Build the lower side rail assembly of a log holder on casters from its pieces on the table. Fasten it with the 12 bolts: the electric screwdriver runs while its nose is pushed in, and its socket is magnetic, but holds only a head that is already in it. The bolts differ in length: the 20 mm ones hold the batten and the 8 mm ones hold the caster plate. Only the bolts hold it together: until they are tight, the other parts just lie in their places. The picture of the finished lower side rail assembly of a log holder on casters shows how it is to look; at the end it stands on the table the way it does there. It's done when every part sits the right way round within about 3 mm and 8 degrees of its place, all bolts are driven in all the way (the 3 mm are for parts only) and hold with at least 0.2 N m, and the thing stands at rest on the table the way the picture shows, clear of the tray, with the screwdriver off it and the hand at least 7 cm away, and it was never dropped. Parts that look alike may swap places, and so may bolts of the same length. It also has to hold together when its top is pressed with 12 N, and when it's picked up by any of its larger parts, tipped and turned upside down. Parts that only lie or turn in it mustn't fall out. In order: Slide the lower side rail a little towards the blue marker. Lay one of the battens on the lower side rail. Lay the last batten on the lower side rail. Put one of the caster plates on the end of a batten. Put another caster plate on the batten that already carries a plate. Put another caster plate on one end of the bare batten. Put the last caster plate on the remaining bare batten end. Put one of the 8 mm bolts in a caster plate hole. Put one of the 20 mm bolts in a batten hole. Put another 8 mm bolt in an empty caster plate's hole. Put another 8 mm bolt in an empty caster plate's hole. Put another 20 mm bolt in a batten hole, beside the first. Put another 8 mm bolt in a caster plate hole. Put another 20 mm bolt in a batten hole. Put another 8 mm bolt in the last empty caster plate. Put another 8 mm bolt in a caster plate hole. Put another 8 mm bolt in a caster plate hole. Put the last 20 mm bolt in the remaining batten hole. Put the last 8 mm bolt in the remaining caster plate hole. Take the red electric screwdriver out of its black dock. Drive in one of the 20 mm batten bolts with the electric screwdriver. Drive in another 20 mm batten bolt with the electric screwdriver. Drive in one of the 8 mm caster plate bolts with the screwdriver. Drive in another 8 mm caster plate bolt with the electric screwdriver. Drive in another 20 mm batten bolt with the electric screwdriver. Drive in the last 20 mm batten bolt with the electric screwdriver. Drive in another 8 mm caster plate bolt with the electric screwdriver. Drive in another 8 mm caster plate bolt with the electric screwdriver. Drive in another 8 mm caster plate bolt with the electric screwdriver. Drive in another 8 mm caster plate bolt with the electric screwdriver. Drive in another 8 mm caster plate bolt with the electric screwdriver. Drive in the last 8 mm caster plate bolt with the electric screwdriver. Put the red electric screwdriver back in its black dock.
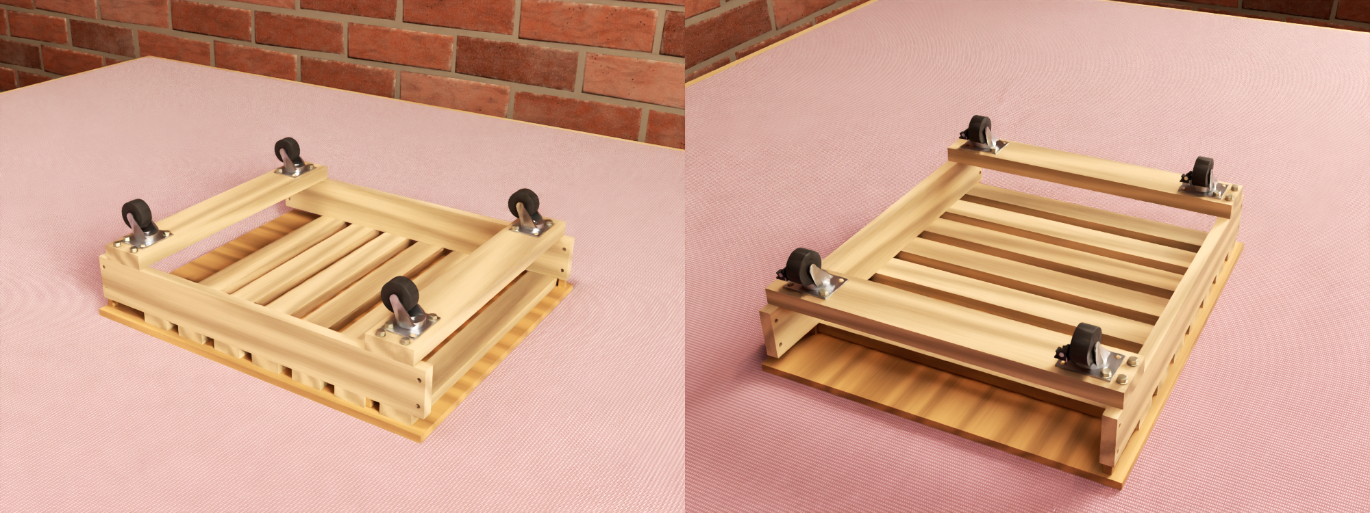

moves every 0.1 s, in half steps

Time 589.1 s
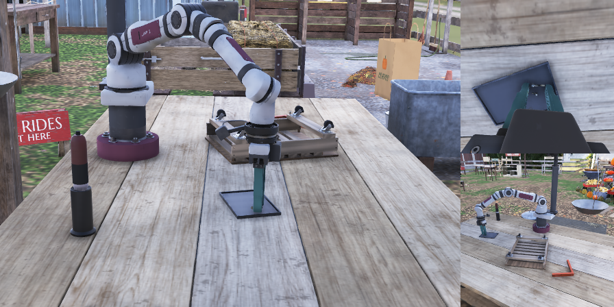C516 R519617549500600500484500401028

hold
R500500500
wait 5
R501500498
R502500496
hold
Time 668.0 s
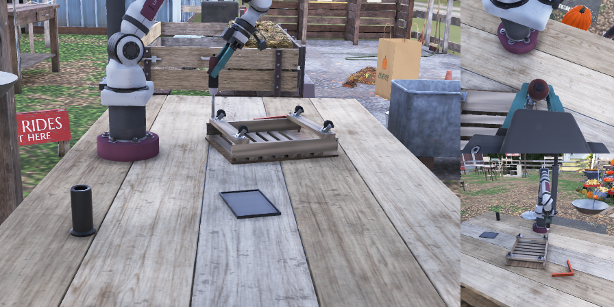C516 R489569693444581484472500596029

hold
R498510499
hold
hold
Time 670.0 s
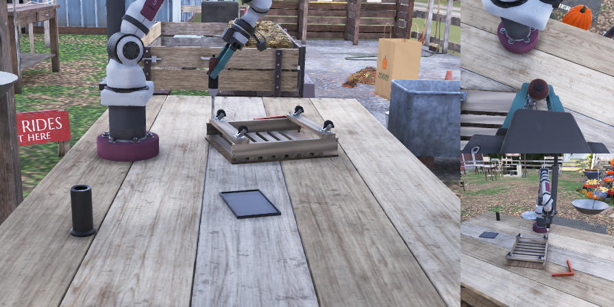C516 R489570693444582484472500596029

hold
hold
hold
hold
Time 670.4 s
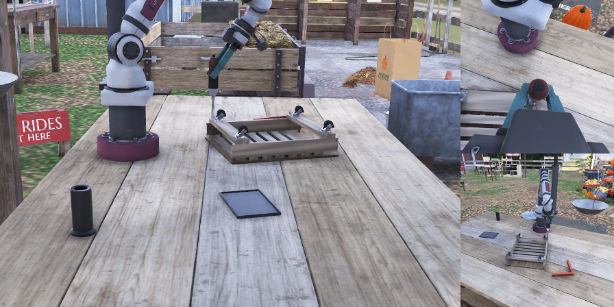C516 R489570693444582484472500596029

hold
hold
hold
hold
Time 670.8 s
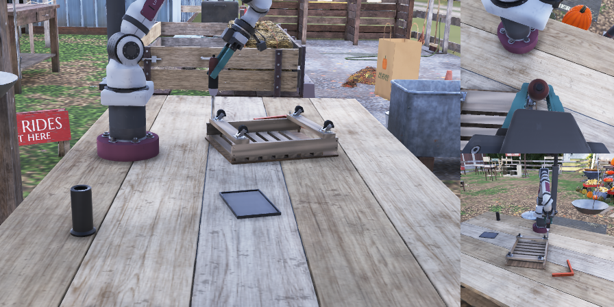C516 R489570693444582484472500596029

hold
hold
hold
hold
hold
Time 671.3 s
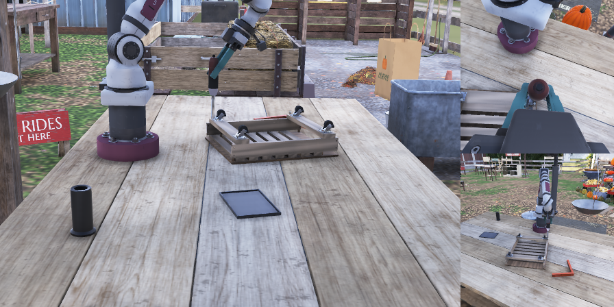C516 R489570693444582484472500596029

hold
hold
hold
hold
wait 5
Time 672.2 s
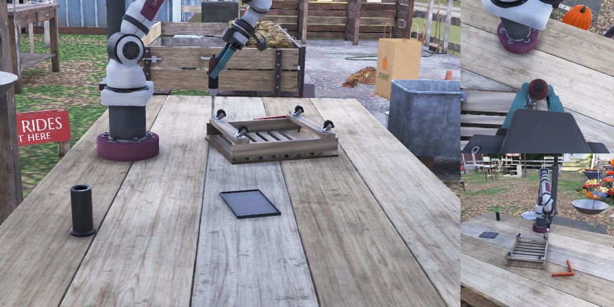C516 R489570693444582484472500596029

hold
hold
hold
hold
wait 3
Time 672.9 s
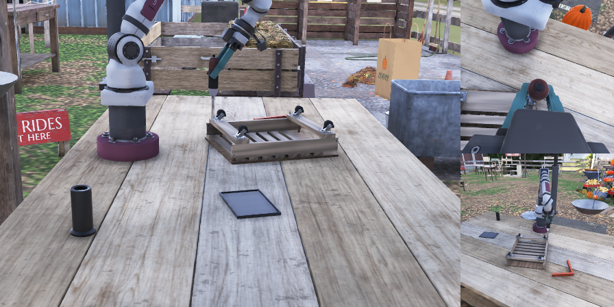C516 R489570693444582484472500596029

hold
hold
hold
hold
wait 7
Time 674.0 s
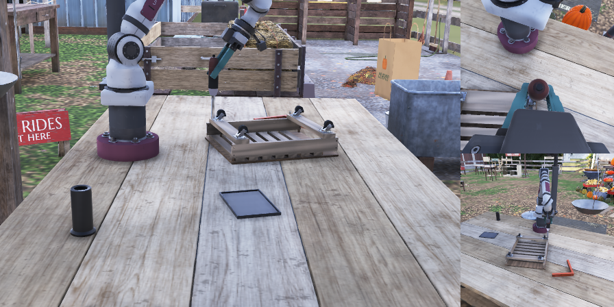C516 R489570693444582484472500596029

R495494497504500493500
R482456491512500481500
R478436489513500478500
R495454496504500491500
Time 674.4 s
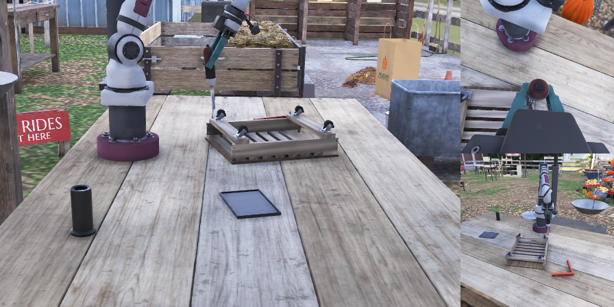C516 R486561692455589490472496596029

R517488506495500506500
R534506512491498513500
R538510514492500516500
R526514511495500511500
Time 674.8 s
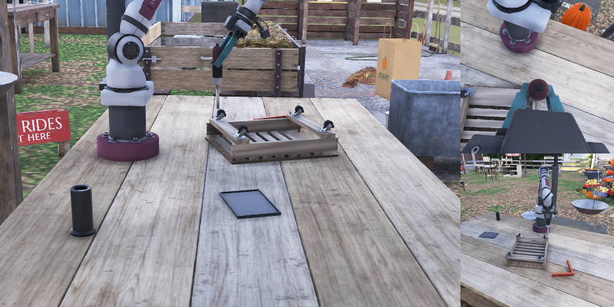C516 R491562694447583485472499596029

R513514504497500505500
hold
R502500501
hold
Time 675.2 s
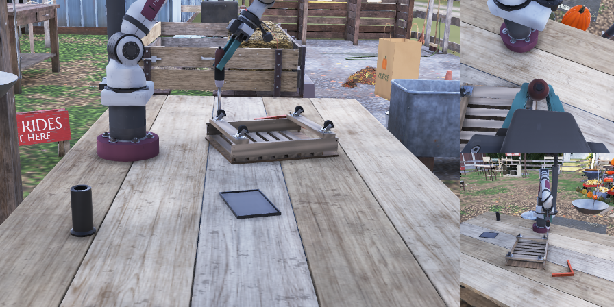C516 R493564695445582484472500596029

hold
hold
hold
hold
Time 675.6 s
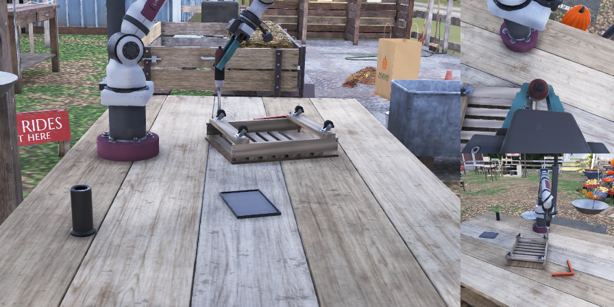C516 R493564695445582484472500596029

hold
hold
hold
hold
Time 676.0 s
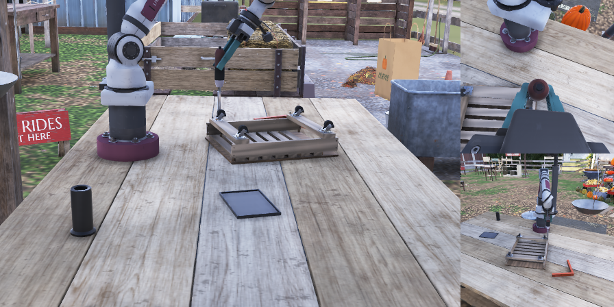C516 R493564695445582484472500596029

hold
hold
hold
hold
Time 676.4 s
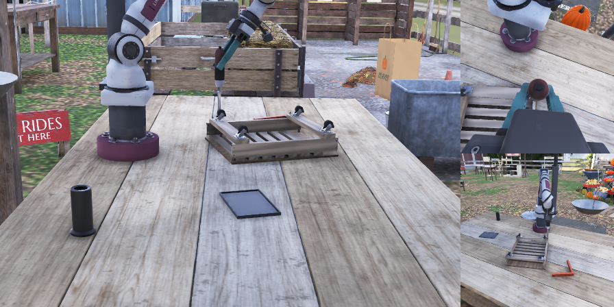C516 R493564695445582484472500596029

hold
hold
hold
hold
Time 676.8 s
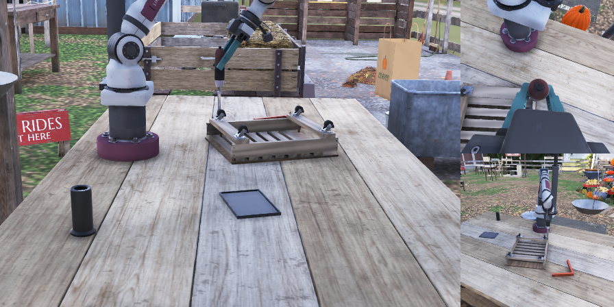C516 R493564695445582484472500596029

hold
hold
hold
hold
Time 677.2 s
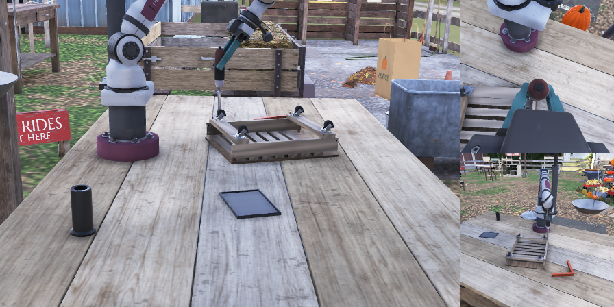C516 R493564695445582484472500596029

hold
hold
hold
hold
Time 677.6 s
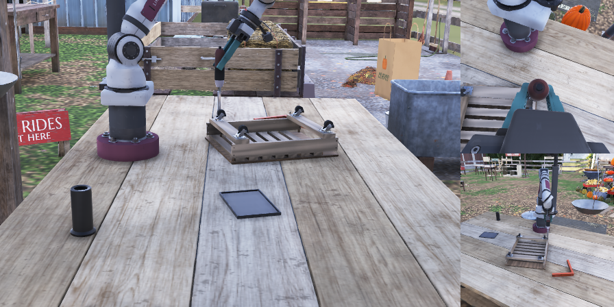C516 R493564695445582484472500596029

hold
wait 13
R500500500
R500504500
R502508501
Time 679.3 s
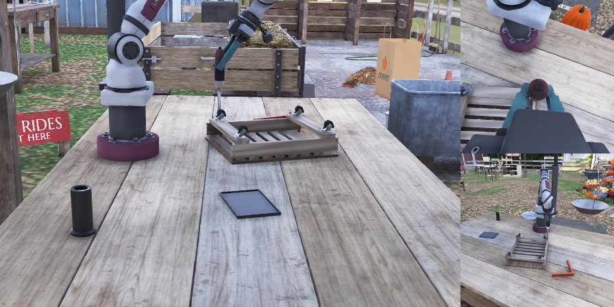C516 R493564695445582484472500596029

R499510502
R500510500
R501508498
R501508498
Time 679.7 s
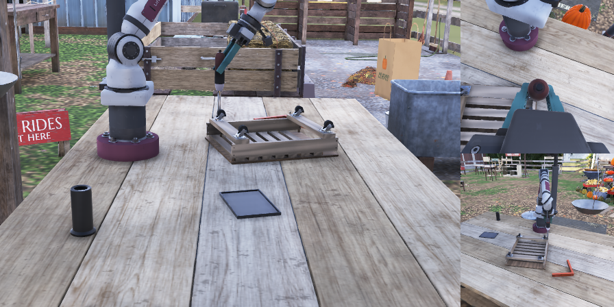C516 R493567695445582484472499596029

R498508499
R499508497
R500508500
R500508500
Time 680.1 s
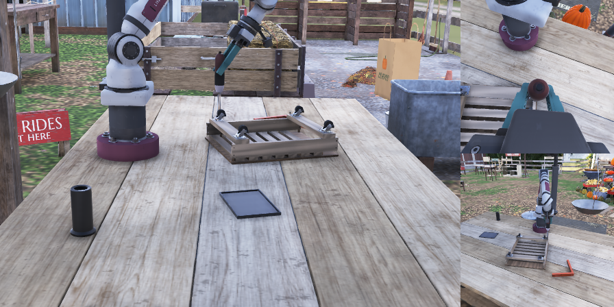C516 R493567695444582484472499596029

hold
R498504499
R498506499
R498508499
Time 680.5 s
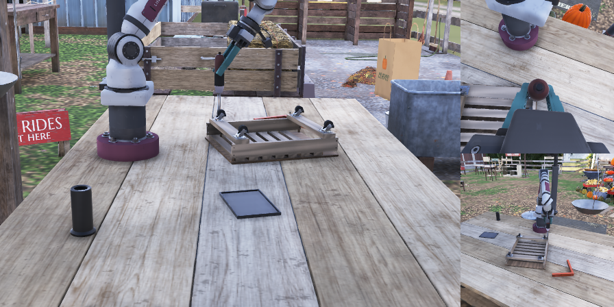C516 R493568695445582484472499596029

hold
hold
hold
hold
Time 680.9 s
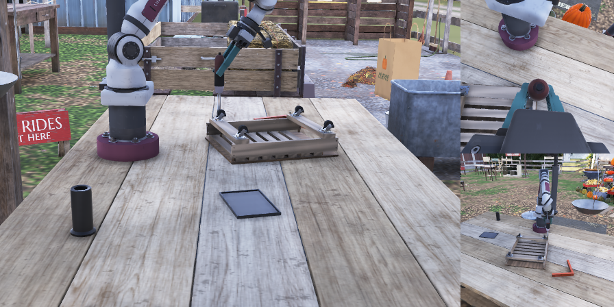C516 R493568695445582484472499596029

hold
hold
R500508500
hold
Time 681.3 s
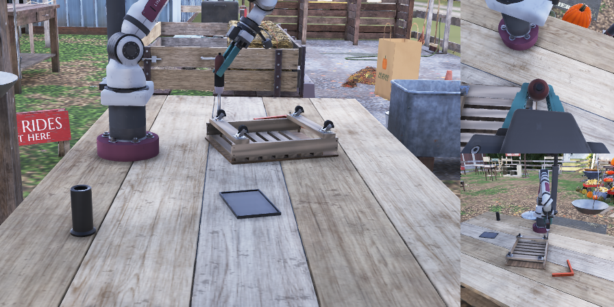C516 R493568695445582484472500596029

R500508500
R500508500
hold
hold
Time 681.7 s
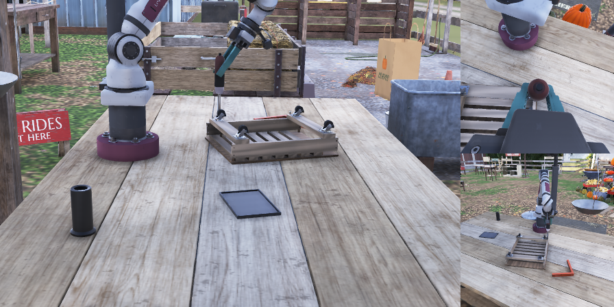C516 R493569695444582484472500596029

R500508500
hold
hold
R498508499
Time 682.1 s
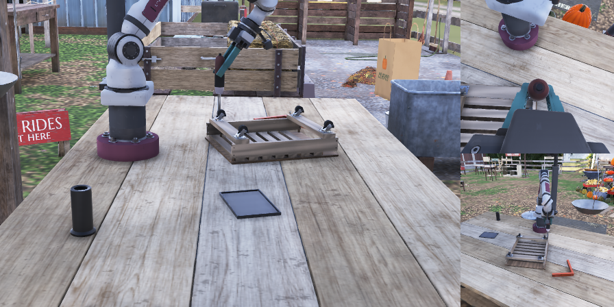C516 R493569695444582484472500596029

hold
hold
R500508500
hold
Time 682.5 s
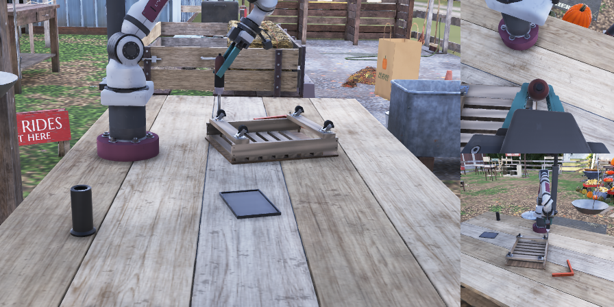C516 R493569695444582484472500596029

hold
R500508500
hold
R499510497
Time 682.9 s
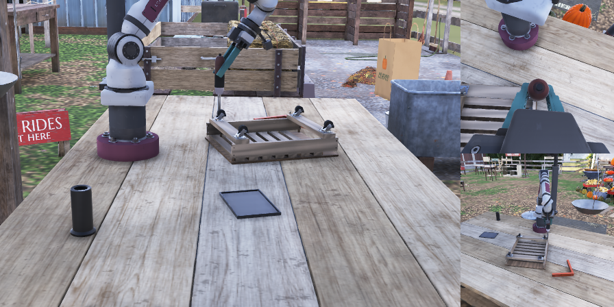C516 R493569695444582484472500596029

hold
hold
hold
R498510499
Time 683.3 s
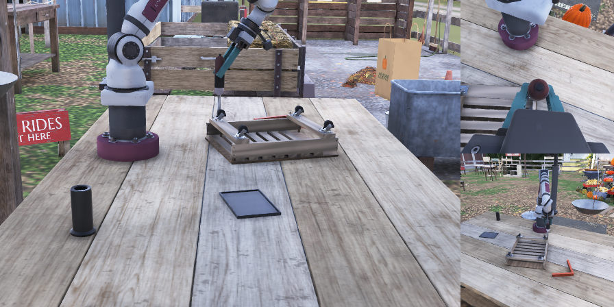C516 R493569695444582484472499596029

hold
hold
hold
R498510499
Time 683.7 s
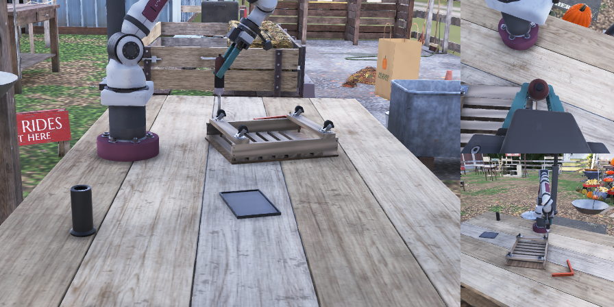C516 R493569695445582484472500596029

hold
hold
hold
R500510500
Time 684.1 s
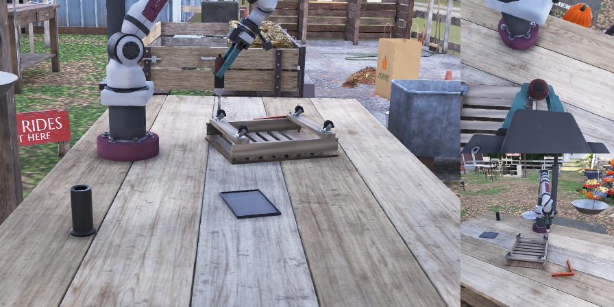C516 R493570695445582484472500596029

hold
hold
R498508499
hold
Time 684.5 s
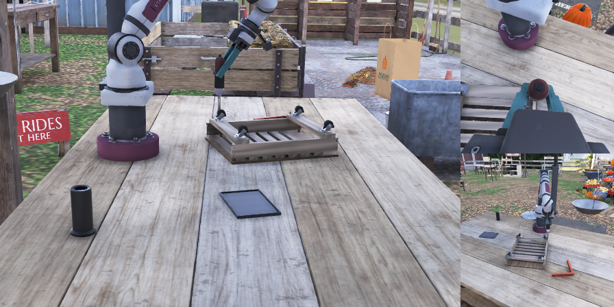C516 R493570695445582484472500596029

hold
hold
hold
hold
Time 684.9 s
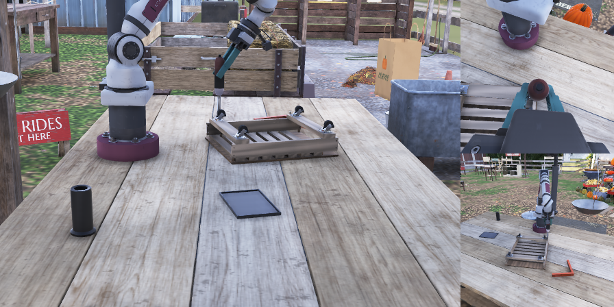C516 R493570695445582484472500596029

hold
hold
hold
hold
hold
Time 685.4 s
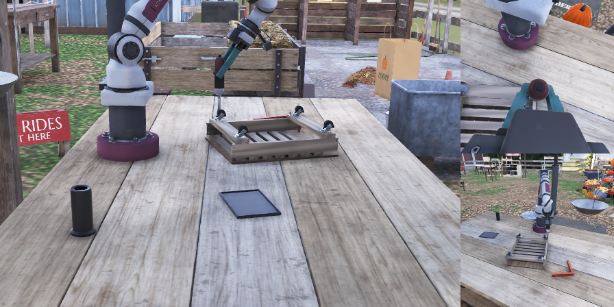C516 R493570695445582484472500596029

hold
hold
hold
hold
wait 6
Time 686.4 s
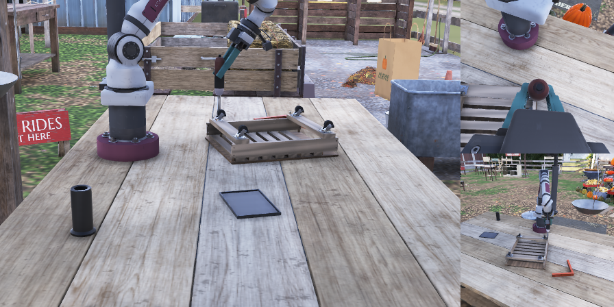C516 R493570695445582484472500596029

hold
hold
hold
hold
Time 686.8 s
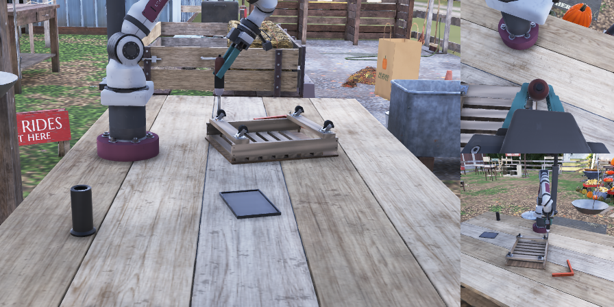C516 R493570695445582484472500596029

hold
hold
hold
hold
